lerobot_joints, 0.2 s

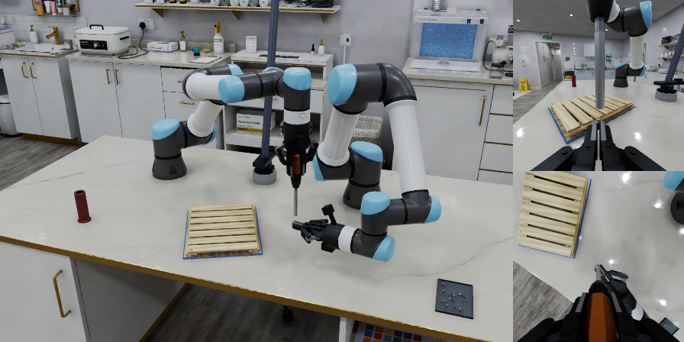R joints 49 47 31 78 90 11, 475 270 293, 0 0 -100, -62 78 0, 31. L joints -27 32 111 57 42 3, 481 287 98, -25 -97 -5, -97 25 0, 2. Camera 1807 642 905, -85 -32 -41, -34 94 -2
{"right_j1.pos": 49.3, "right_j2.pos": 46.9, "right_j3.pos": 31.5, "right_j4.pos": 78.3, "right_j5.pos": 89.8, "right_j6.pos": 11.0, "right_grip.pos": 37, "left_j1.pos": -27.4, "left_j2.pos": 32.2, "left_j3.pos": 110.6, "left_j4.pos": 57.4, "left_j5.pos": 42.4, "left_j6.pos": 3.3, "left_grip.pos": 2}

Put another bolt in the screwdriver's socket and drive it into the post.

{"right_j1.pos": 49.3, "right_j2.pos": 46.8, "right_j3.pos": 31.4, "right_j4.pos": 78.2, "right_j5.pos": 89.9, "right_j6.pos": 11.0, "right_grip.pos": 25, "left_j1.pos": -27.4, "left_j2.pos": 32.2, "left_j3.pos": 110.6, "left_j4.pos": 57.4, "left_j5.pos": 42.4, "left_j6.pos": 3.3, "left_grip.pos": 0}
